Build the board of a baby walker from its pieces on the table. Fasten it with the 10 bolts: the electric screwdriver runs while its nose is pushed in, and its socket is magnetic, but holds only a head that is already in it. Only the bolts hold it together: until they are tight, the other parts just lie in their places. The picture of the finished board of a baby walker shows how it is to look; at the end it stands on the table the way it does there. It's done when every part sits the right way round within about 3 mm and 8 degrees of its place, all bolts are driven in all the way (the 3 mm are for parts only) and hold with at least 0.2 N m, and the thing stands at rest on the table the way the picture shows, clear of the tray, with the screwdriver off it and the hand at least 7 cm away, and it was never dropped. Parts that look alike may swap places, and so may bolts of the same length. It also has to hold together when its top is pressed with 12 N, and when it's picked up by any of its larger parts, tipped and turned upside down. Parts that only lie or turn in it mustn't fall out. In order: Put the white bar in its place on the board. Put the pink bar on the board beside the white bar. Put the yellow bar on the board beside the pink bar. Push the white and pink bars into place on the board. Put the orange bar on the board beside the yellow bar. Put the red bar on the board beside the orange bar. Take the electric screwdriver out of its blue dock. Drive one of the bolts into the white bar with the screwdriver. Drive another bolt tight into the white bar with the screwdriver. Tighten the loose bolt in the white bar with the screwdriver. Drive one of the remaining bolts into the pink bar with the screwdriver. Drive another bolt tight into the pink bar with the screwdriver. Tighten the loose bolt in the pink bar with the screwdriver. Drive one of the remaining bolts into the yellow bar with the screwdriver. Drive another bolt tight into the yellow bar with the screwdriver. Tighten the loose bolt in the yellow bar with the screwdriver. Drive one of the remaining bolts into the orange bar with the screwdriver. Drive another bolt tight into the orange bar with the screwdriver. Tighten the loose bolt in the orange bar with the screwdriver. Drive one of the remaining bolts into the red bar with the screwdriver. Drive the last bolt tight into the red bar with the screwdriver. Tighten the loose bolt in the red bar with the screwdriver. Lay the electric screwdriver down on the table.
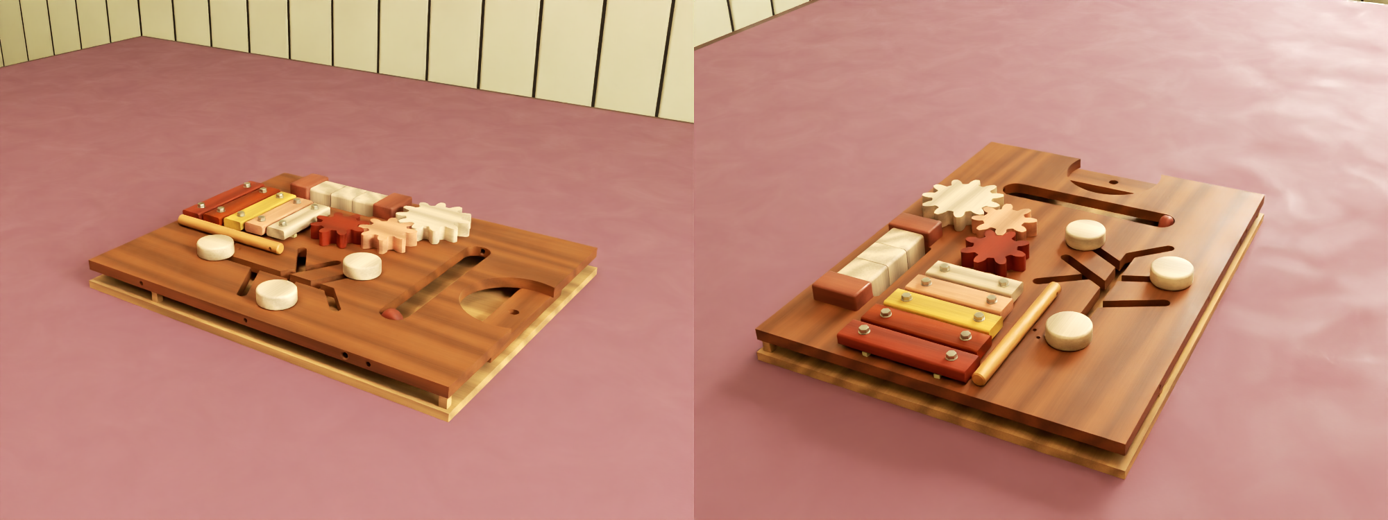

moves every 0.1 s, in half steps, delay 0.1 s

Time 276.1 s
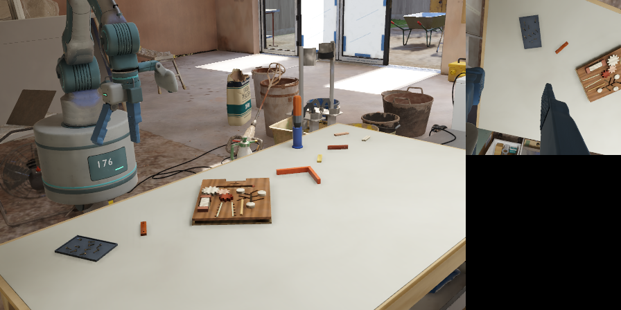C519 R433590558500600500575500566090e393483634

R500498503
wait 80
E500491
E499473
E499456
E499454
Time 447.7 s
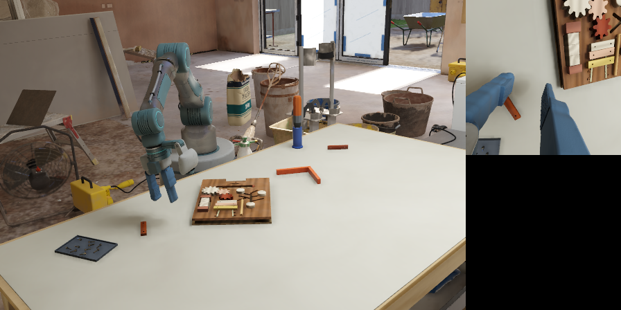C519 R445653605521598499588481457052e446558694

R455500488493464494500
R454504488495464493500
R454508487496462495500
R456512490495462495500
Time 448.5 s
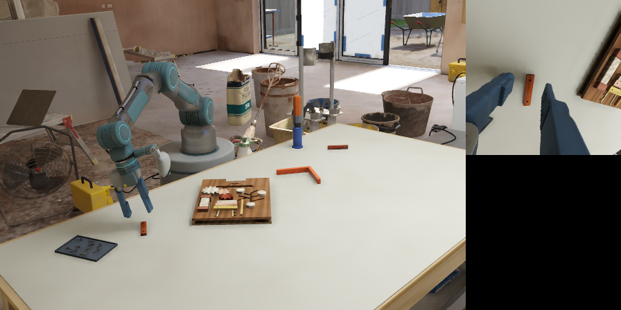C519 R428660599529596504595471510052e434574686

R496512502498488498500
hold
hold
hold
hold
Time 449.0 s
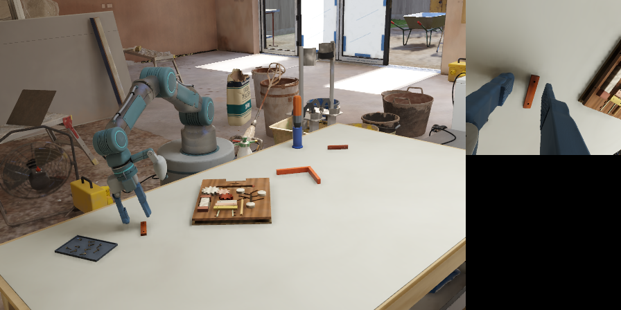C519 R427662599529595505594470515052e433575685

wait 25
R499506506500500500472
R496520513
R495530515
R496532512
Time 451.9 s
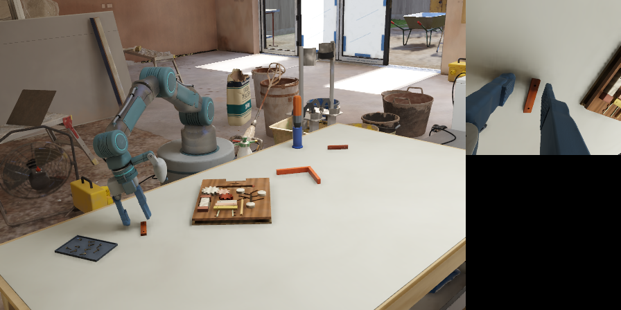C519 R426665601529595505594470515036e433575685

R497528506
R498514502
R500506502500500500496
R500508502
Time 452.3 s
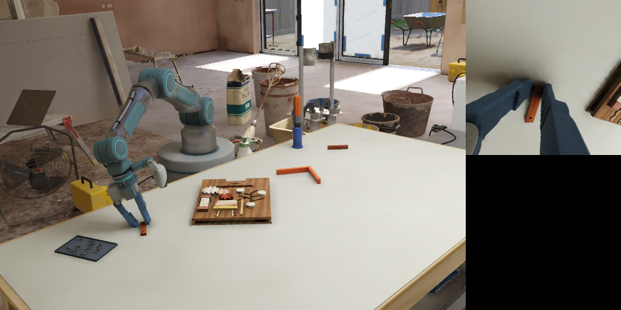C519 R426670601529596505594471515018e432577684

hold
R502506502
R504508503
hold
hold
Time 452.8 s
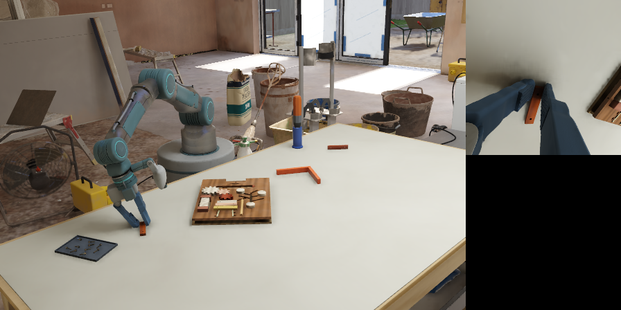C519 R425670601529596505594471515017e432577684

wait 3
R504510503
R504512503
hold
R504512503500500498495
hold
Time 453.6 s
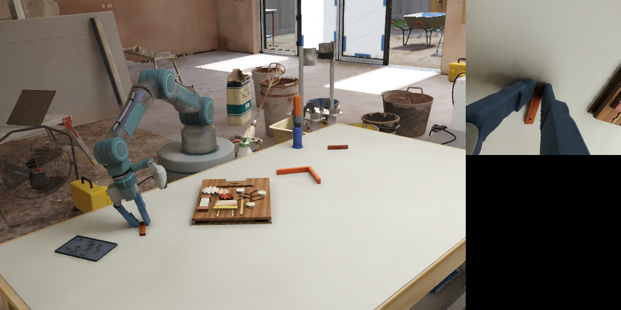C519 R425671601528596505595471515017e432577684

hold
hold
hold
hold
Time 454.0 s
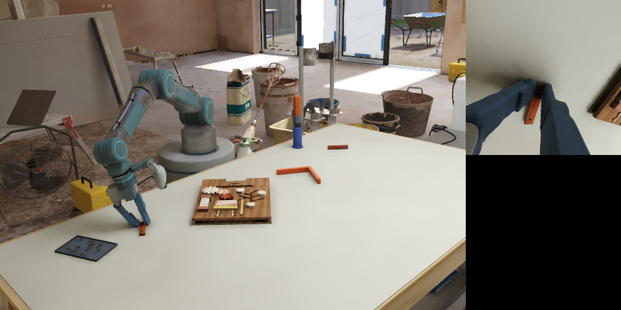C519 R425671601529596505594471515016e432577684

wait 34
R504510503
R504506503
R504498503
R506488503503502496500
R505476505505508493500
R499468506510514487500
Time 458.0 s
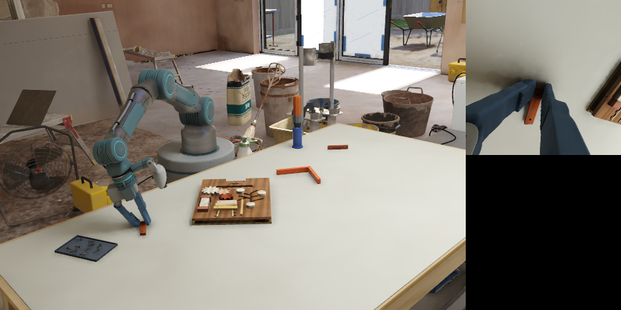C519 R426669601531595506594468512016e432577684

R497466506515520482500
R497468506518522478500
R499468508518524477500
R498468510517524478500
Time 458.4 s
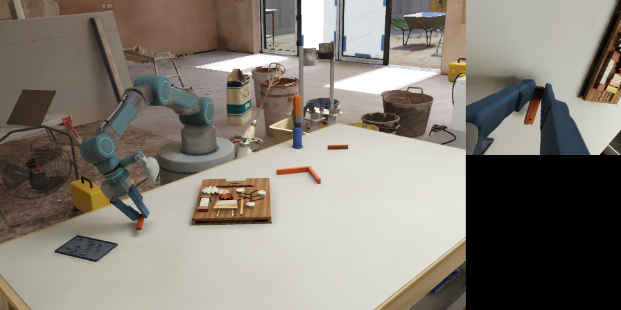C519 R425662602546588511589455493016e427584683

R496468512518524478500
R497470514519524479500
R497472516518524478500
R498472516517524478500
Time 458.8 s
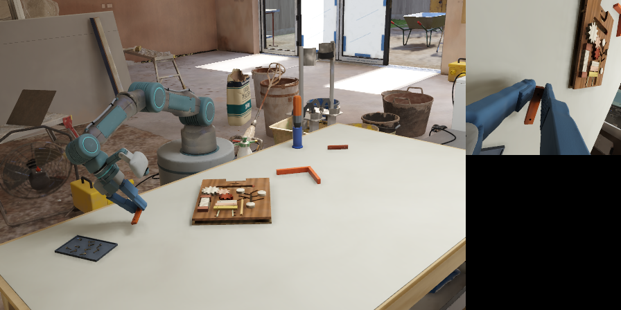C519 R425656604561578512578444471016e421588683

R497474517518524477500
R497476517518522478500
R496478517518522479500
R495480520517524479500
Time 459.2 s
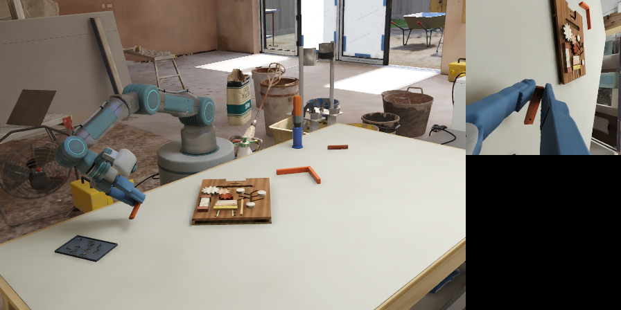C519 R424651607575566510561438451016e416589684

R495480518518524478500
R496480518518524477500
R496482518518524478500
R495482519518524480500
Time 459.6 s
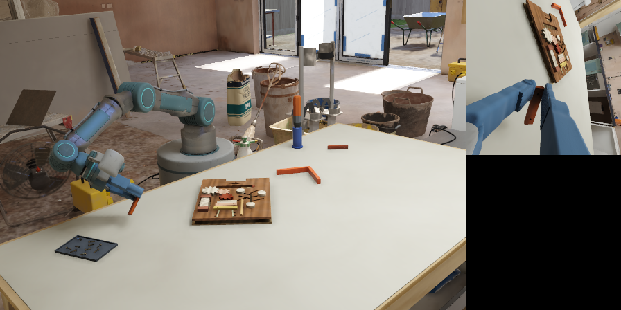C519 R423648610586552503540438433016e412587688

R497484519517522479500
R495486518518522478500
R496488518518524478500
R496488518518524479500
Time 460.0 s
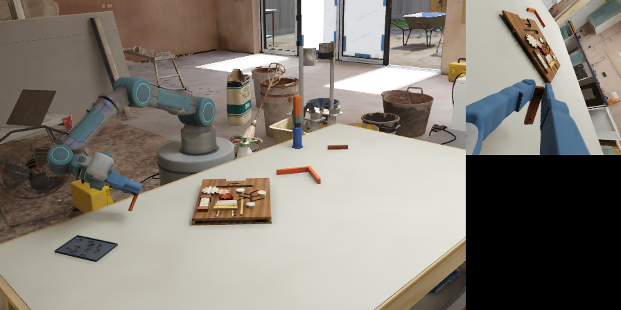C519 R422646613592539495521442421016e409584691

R496488518519524480500
R496490516518522480500
R495492518517522479500
R495494518517524479500
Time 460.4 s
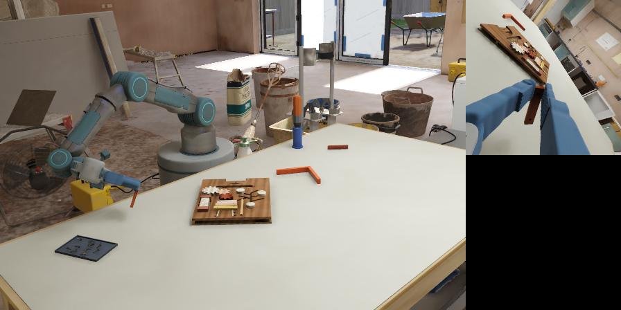C519 R421644617595524482495454411016e406579696

R496494518518524480500
R496498518517524480500
R497502515517522479500
R496504514517522480500
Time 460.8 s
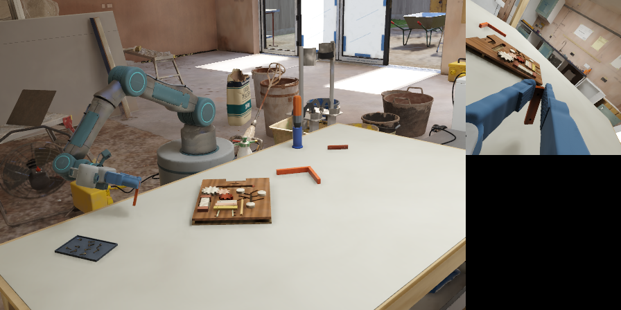C519 R420644620594514468474467409016e404576699

R496506514519522479500
R498510513518524478500
R498512510516524479500
R498512507517522480500
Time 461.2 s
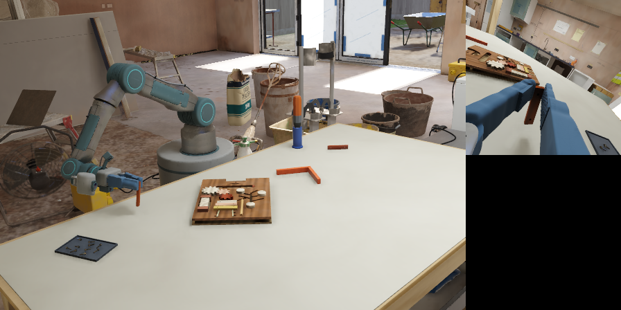C519 R419646622588505454455485412016e403574702

R500514506516520482500
R501518504511514489500
R501516504506508494500
R500508503
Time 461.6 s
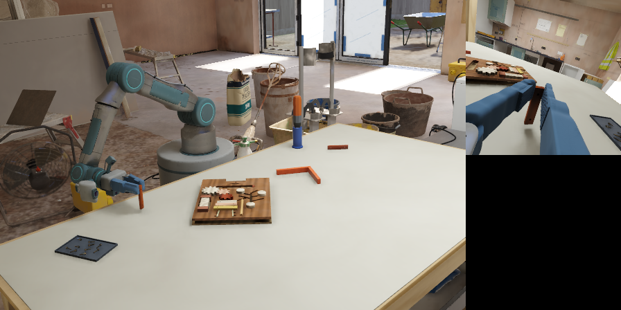C519 R419650622582500443443499418016e402573703

hold
R501498501500500500500
hold
hold
hold
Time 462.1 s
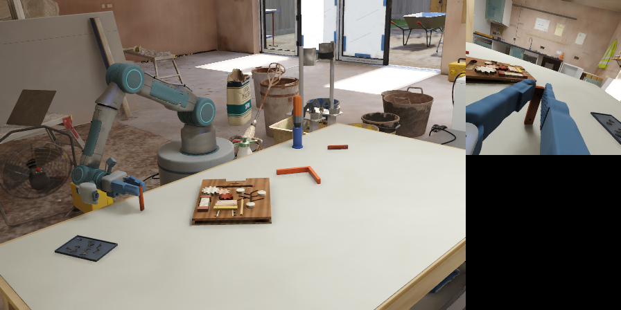C519 R419651622582500442442500418016e402574703

R500498502
R499500502
hold
R499500504
R501502503
hold
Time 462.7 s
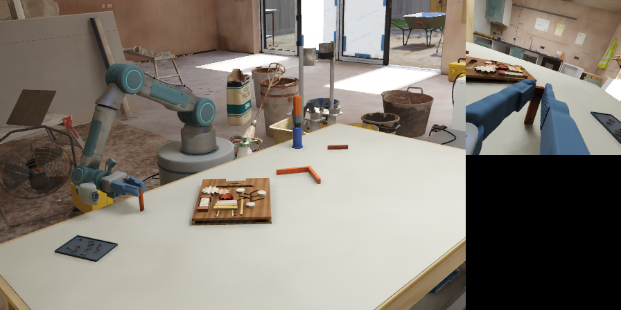C519 R419652622582500442442500418016e401574702

R501500503
hold
R498500504
R501500503
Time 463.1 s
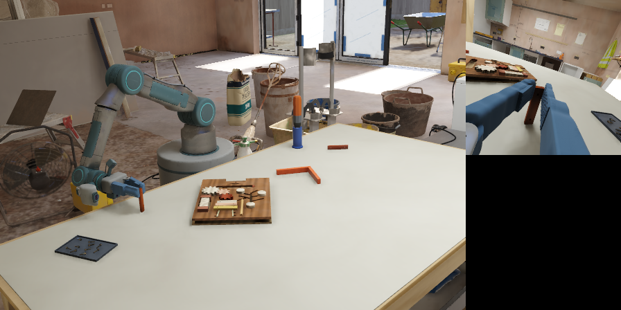C519 R419652622582500442442500418016e401575702

R501496502
hold
hold
hold
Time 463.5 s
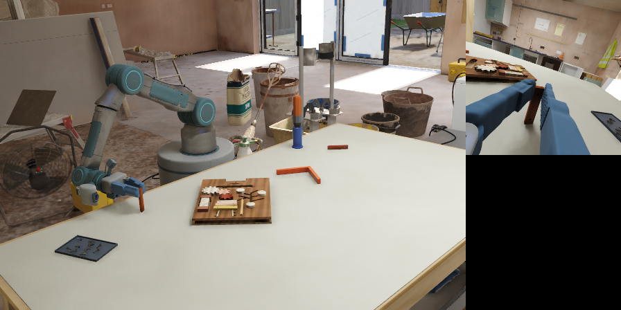C519 R419652622582500442442500418016e401575702

hold
hold
hold
R499498504500500500514
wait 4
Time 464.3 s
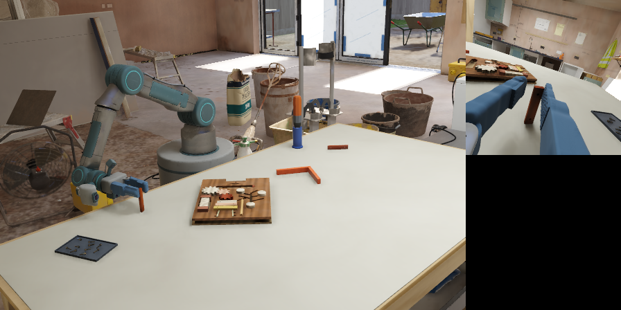C519 R419652622582500442442500418030e401575702

R497496499
R491496499
R480494502
R469490509500500500504
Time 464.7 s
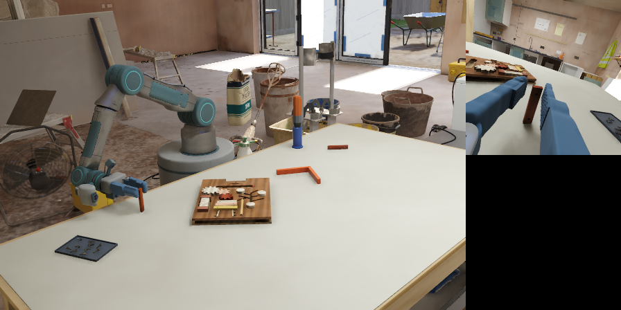C519 R417652622582500442442500418030e400576703

R463488511
R466488511500500503500
R480488508504500512500
R493488505507498523500
